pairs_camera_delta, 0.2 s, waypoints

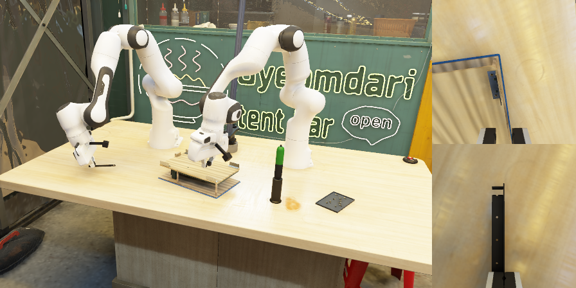R -555 89 1660, 32 88 36, 10 35 -93, 1. L -36 78 1467, -14 92 36, -65 19 -73, 16. Camera 717, 3 -94 -34

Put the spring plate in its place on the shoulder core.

R: position x=+23 y=-17 z=-12 rotation rx=+0.7 ry=+5.4 rz=-0.1 grip=+1 | L: position x=-14 y=-20 z=+1 rotation rx=+0.4 ry=+4.0 rz=+8.0
